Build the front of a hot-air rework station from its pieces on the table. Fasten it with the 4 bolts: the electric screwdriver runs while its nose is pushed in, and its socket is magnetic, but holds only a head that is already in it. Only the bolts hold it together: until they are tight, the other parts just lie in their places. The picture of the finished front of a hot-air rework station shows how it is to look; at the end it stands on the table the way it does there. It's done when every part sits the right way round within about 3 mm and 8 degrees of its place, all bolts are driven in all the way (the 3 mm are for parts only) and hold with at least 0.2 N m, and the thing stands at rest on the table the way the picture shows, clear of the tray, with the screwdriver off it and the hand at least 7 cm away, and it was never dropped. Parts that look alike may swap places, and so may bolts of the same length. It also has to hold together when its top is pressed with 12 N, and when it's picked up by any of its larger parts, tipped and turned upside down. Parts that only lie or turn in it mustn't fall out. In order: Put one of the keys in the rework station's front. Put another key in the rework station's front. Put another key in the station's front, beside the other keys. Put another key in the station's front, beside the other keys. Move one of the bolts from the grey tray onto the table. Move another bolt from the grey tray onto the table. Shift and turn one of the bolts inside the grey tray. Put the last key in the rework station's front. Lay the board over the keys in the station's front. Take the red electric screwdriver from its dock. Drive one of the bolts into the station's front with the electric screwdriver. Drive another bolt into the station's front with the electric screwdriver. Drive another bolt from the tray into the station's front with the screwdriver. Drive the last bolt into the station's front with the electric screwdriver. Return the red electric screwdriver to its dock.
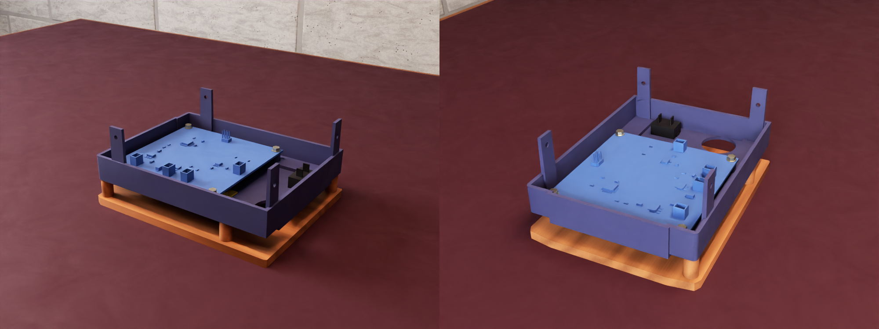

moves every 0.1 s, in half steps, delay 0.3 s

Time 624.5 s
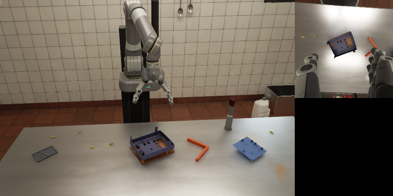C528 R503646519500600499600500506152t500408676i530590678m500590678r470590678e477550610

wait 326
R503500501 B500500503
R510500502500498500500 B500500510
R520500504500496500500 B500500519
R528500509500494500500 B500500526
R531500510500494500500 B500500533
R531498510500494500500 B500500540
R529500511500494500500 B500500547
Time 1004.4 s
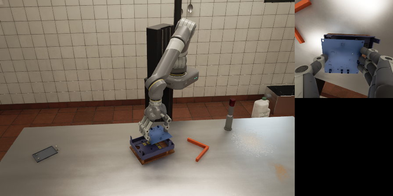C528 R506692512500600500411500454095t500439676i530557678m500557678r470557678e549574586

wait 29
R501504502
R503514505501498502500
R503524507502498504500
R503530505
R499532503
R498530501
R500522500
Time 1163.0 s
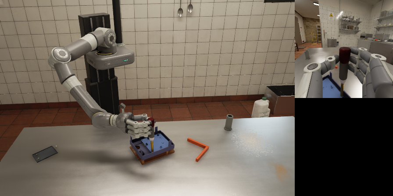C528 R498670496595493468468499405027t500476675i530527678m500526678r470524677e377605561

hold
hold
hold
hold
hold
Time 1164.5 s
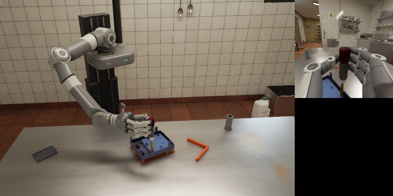C528 R498670496595493468468499405027t500476675i530527678m500526678r470524677e377605561

hold
hold
hold
hold
hold
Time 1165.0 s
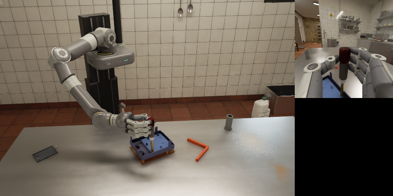C528 R498670496595494468468499405027t500476675i530527678m500526678r470524677e377605561

hold
hold
hold
hold
hold
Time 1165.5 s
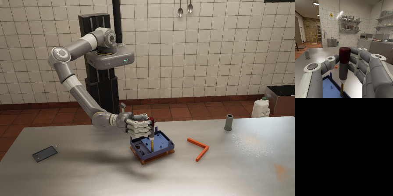C528 R498670496595494468468499405027t500476675i530527678m500526678r470524677e377605561

hold
Ri500485496
hold
hold
hold
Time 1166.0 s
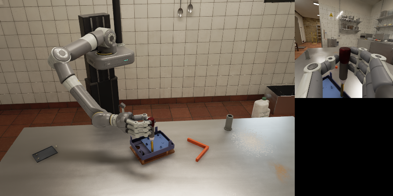C528 R498670496595494468468499405027t500476675i530527678m500526678r470524677e377605561

hold
hold
hold
hold
hold
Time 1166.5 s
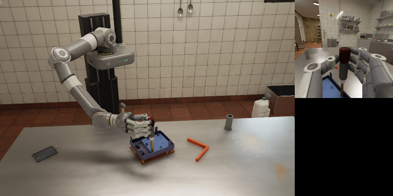C528 R498670496595493468468499405027t500476675i530527678m500526678r470524677e377605561

hold
hold
hold
hold
hold
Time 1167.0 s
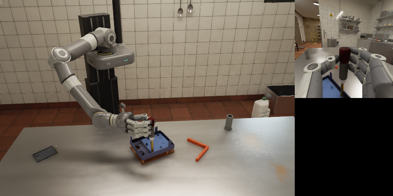C528 R498670496595493468468499405027t500476675i530527678m500526678r470524677e377605561

hold
hold
hold
hold
hold
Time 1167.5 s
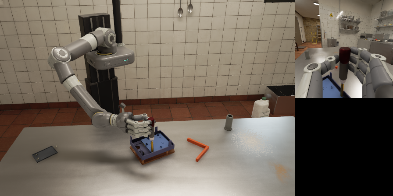C528 R498670496595493468468499405027t500476675i530527678m500526678r470524677e377605561

hold
hold
hold
hold
hold
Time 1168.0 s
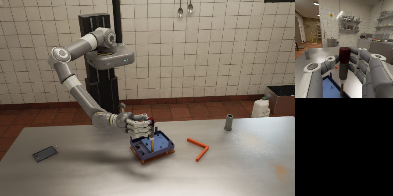C528 R498670496595493468468499405027t500476675i530527678m500526678r470524677e377605561

hold
hold
hold
hold
hold
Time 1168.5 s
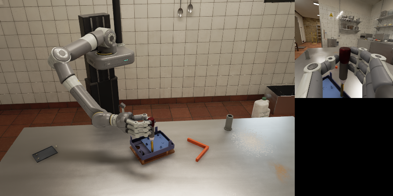C528 R498670496595493468468499405027t500476675i530527678m500526678r470524677e377605561

hold
hold
hold
hold
hold
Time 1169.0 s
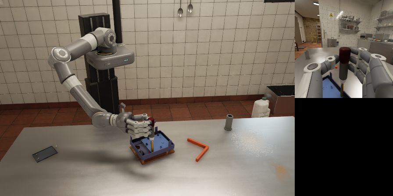C528 R498670496595493468468499405027t500476675i530527678m500526678r470524677e377605561

Rt500527488
Rr500484494
hold
Ri500485495
hold
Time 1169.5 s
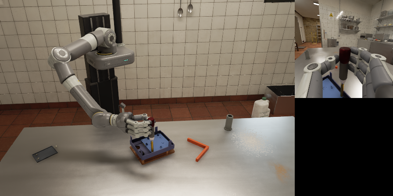C528 R498670496595493468468499405027t500476675i530527678m500526678r470524677e377605561

hold
hold
hold
hold
hold
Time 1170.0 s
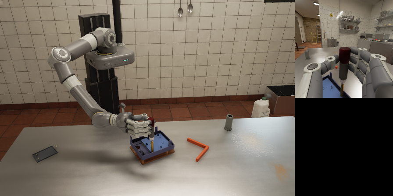C528 R498670496595493468468499405027t500476675i530527678m500526678r470523677e377605561

hold
hold
hold
hold
hold
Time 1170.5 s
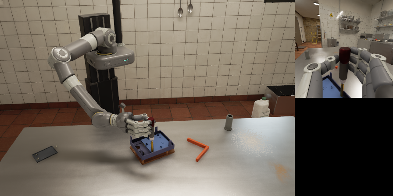C528 R498670496595493468468499405027t500476675i530527678m500526678r470523677e377605561

hold
hold
hold
hold
hold
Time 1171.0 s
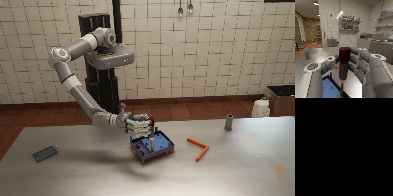C528 R498670496595493468468499405027t500476675i530527678m500526678r470523677e377605561

hold
hold
hold
hold
hold
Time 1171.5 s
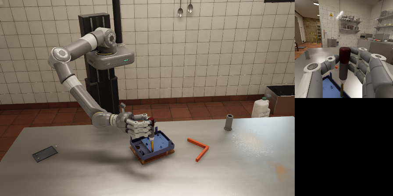C528 R498670496595493468468499405027t500476675i530527678m500526678r470523677e377605561

hold
hold
hold
hold
hold
